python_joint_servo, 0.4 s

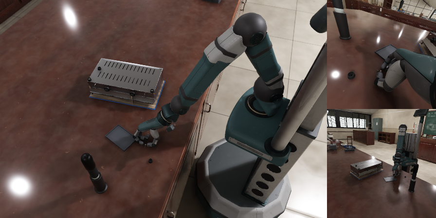R joints -47 22 128 -15 42, 391 405 -3, -13 45 -88, 97 26 -1, 6, tips 18 32 106, 18 62 108, 7 43 74. Torso joints 439. Base. Camera 13 847 944, 34 -53 -78, -84 -53 -1
arm.servo_j([-0.821, 0.380, 2.240, -0.255, 0.725])
arm.gripper.move(0.006)
arm.move_thumb(0.018, 0.032, 0.106)
arm.move_index(0.018, 0.062, 0.108)
arm.move_middle(0.007, 0.043, 0.074)
torso.move(0.439)
base.move(0.000, 0.000, 0.000)

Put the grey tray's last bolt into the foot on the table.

arm.servo_j([-0.822, 0.382, 2.239, -0.255, 0.726])
arm.gripper.move(0.000)
arm.move_thumb(0.018, 0.036, 0.106)
arm.move_index(0.019, 0.055, 0.108)
arm.move_middle(0.007, 0.044, 0.074)
